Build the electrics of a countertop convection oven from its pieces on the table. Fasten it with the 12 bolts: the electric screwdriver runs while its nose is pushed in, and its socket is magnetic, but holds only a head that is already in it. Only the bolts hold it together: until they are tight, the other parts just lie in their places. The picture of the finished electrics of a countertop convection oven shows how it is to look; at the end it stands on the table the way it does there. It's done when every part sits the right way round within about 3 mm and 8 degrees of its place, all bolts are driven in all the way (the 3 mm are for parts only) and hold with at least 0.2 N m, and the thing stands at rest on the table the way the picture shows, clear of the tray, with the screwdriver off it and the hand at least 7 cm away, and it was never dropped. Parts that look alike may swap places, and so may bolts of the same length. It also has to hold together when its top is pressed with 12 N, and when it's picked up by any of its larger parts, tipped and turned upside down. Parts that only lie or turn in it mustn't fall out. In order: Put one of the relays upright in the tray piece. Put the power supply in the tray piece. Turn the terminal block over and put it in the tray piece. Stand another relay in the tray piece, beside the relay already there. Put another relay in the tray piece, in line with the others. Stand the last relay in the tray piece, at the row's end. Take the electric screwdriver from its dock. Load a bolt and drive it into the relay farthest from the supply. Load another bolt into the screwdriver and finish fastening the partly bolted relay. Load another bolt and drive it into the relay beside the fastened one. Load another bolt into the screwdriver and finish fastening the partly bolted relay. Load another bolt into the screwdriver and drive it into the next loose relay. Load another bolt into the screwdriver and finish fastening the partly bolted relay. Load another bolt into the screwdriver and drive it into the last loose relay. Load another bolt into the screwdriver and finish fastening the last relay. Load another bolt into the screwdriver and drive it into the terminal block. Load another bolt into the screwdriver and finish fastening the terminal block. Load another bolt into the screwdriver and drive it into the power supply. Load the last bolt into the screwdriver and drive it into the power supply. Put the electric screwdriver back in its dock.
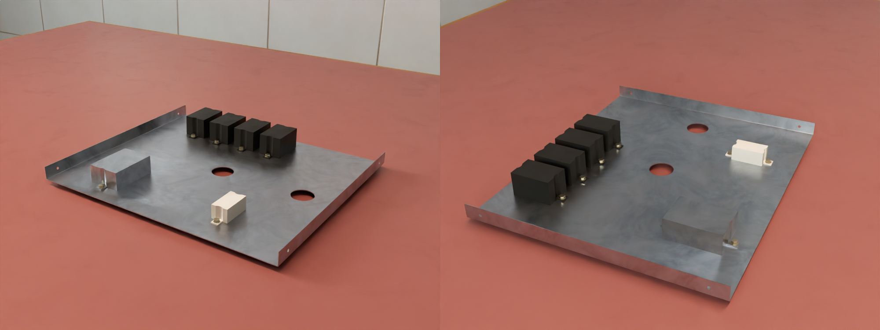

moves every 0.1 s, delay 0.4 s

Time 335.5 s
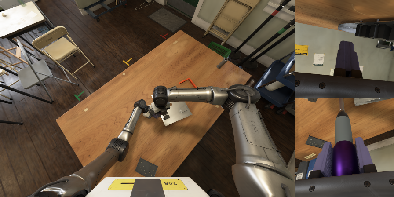C569 R522656284511596473593500537036e596598285 L519705286572555458551500586000e459655232 E500569

hold
hold
hold
hold
hold
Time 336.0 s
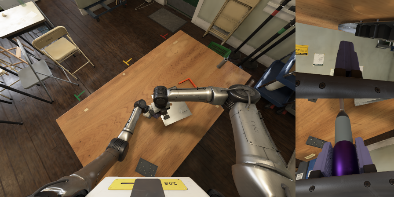C569 R522656284511596473593500537036e596598285 L519705286572555458551500586000e459655232 E500569

hold
hold
hold
hold
hold
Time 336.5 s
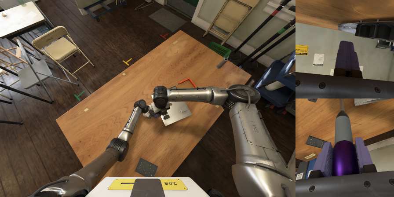C569 R522656284511596473593500537036e596598285 L519705286572555458551500586000e459655232 E500569

hold
hold
hold
hold
hold
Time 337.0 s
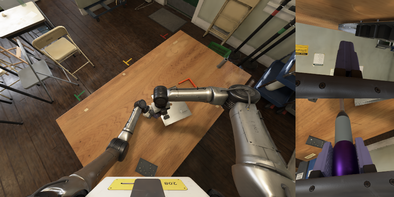C569 R522656284511596473593500537036e596598285 L519705286572555458551500586000e459655232 E500569

hold
hold
hold
hold
hold
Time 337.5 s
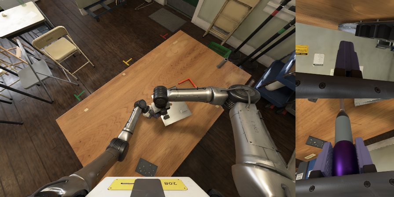C569 R522656284511596473593500537036e596598285 L519705286572555458551500586000e459655232 E500569

hold
hold
hold
hold
R500501500
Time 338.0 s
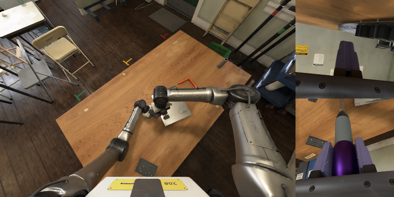C569 R522656284511596473593500537036e596598285 L519705286572555458551500586000e459655232 E500569

R500500500
hold
hold
hold
hold
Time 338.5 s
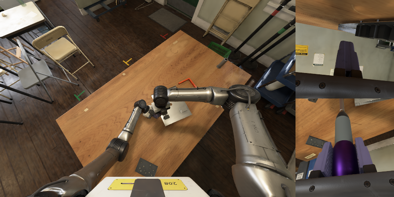C569 R522656284511596473593500537036e596598285 L519706286572555458551500586000e459655232 E500569

hold
hold
L500499500499500499516
L500500500
L500500501500499500500
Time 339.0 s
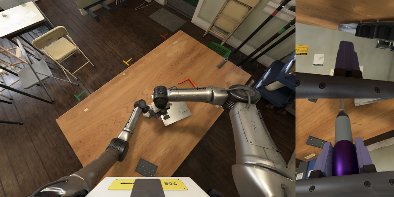C569 R522656284511596473593500537036e596598285 L519705286572555458551500586000e459655232 E500569

hold
L500499500500500500500
R499499500 L500500500
hold
R501498500 L498500501
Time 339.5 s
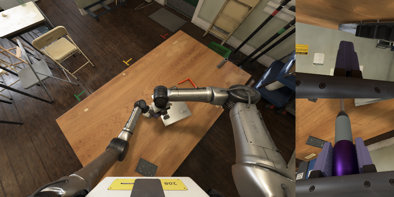C569 R522656284511596473593500537036e596598285 L519705286572555458550500586006e459655232 E500569

R502497499 L495500504
R504496497 L489500506501501500500
R505495495 L484501506503503499492
R507495495 L482501500508509497500
R508495496 L483501492514516495500
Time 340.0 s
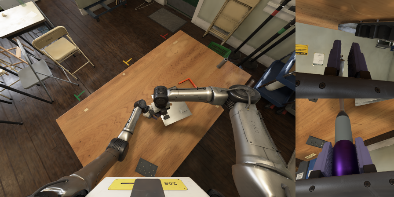C569 R522656284511596473593500537036e597598285 L518705286572555458551500586016e459655233 E500569

R508496501 L486501483520524493500
R506498506 L488501474525530491500
R503501514 L490502468528533489500
R501505519e496496503 L492502465528535489500
R499507524 L492501464527536489500
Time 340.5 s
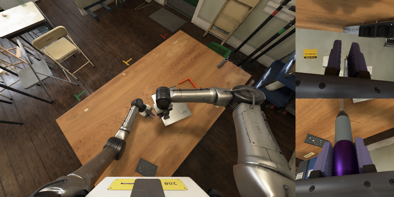C569 R525654282511596473593500537036e601597284 L511706286568558455564485576007e452656232 E500569

R499508528 L491500465527536488500
R498507530 L490501465526536488500
R498507529 L491501465525537488500
R499507529 L492501465524538489500
R499507527 L493501465524538489500
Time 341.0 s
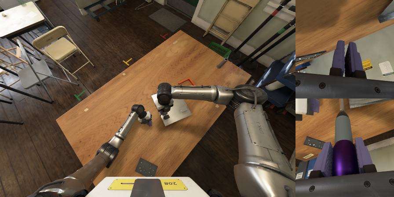C569 R526657292510596473593501537036e599596285 L506707267548572451584445501006e440659222 E500569

R498507523 L493501463523538489500
R497508519 L492501461522538490500
R499508515 L491501460521539491500
R499506511 L491500460521540492500
R500505507 L490500459521541493500
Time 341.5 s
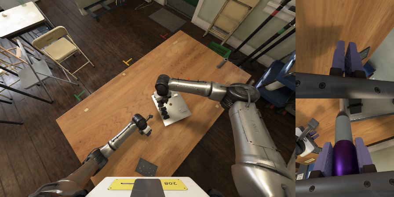C569 R525661306510596473593501537036e593597287 L501707248532585459547448429006e424658215 E500569

R500503504 L489501457520542495500
R501502502 L489501455518542497500
L491500454517543498500
L491501455515542500500
L490504457514541502500
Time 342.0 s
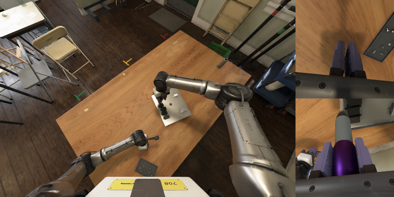C569 R525665311510596473593501537036e590599288 L497707229521594473484476404006e410655212 E500569

L491506465511535503500
L494507474508527504500
L496508485504516503500
L498509493501507501500
L499506498500502500500
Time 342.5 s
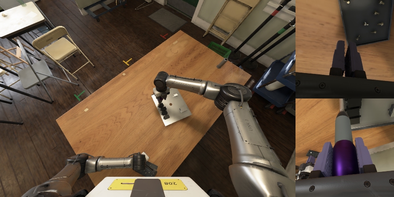C569 R525666312510596473593501537036e590599288 L492709205507599491420500439006e407654213 E500569

L500503500
R500499500
hold
hold
hold
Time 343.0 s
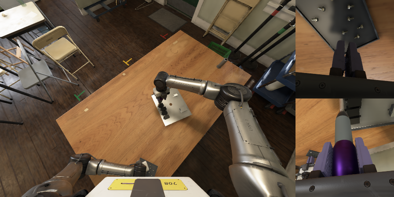C569 R525665312510596473593501537036e590599288 L490712200502600495410500457006e409654213 E500569

hold
hold
hold
hold
hold
hold
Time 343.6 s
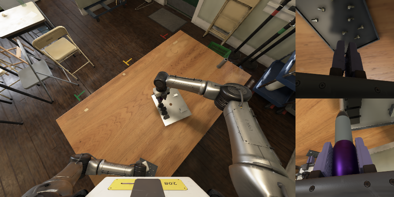C569 R525665312510596473593501537036e590599288 L490712200502600495410500457006e409654213 E500569

hold
hold
hold
hold
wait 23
L500501500499500500500
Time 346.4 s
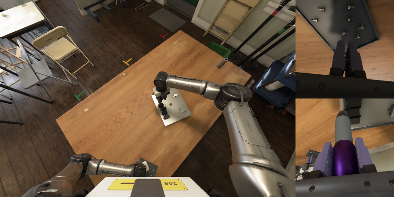C569 R525665312510596473593501537036e590599288 L490712200502600495410500457006e409654213 E500569

L500503500495500498500
R499500501 L500505499491500496500
R498502502 L500507499488500494500
R499503502 L500508499487500494500
R500504501 L500507499488500495500
R500505501 L501504499492499496500
R500506501
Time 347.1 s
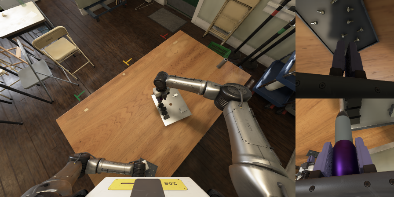C569 R524666312510596473593501537036e589599288 L490714199507598484410500457006e407653215 E500569

R500506501 L500501500499500499500
R501506501
R501506501 L500502501
R501505501e499500501 L500504500
R501504500 L501505500
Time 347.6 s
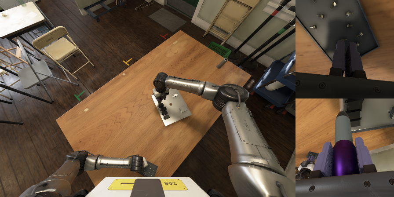C569 R525670312510596473593501537036e588601287 L491717199513595472410500457006e405652216 E500569

R501501501 L501505500
R501501501 L501504501
L500504500
R500500501 L500503500
L500502500
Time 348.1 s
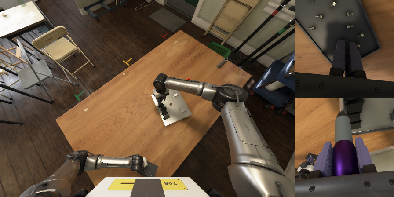C569 R525672312510596473593501537036e588601287 L491718199513595472410500457006e406653216 E500569

hold
hold
L501502500500500500494
hold
hold
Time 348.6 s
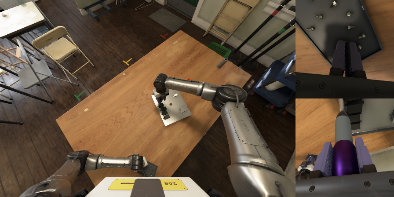C569 R525672313510596473593501537036e588602287 L491719199513595472410500457006e406653216 E500569

hold
hold
hold
hold
hold
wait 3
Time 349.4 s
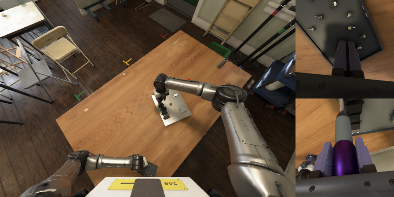C569 R525672313510596473593501537036e588602287 L491719199513595473410500457002e406653216 E500569

hold
hold
hold
hold
hold
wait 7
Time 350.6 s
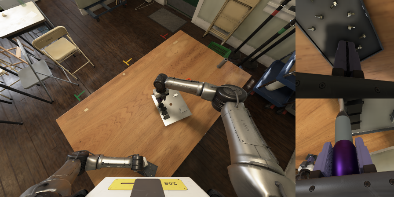C569 R525672313510596473593501537036e588602287 L491719199513595473410500457002e406653216 E500569

hold
hold
R500500500
hold
R500500500
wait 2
R500500501
R501500500
R501501500
R500501499
R499501500
hold
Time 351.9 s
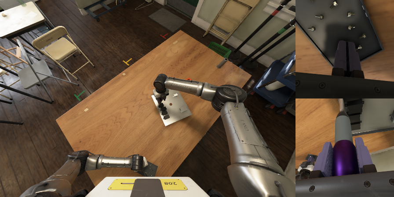C569 R525673313510596473593501537036e588602287 L491719199513595472410500457002e406653216 E500569

R500500501
hold
hold
hold
hold
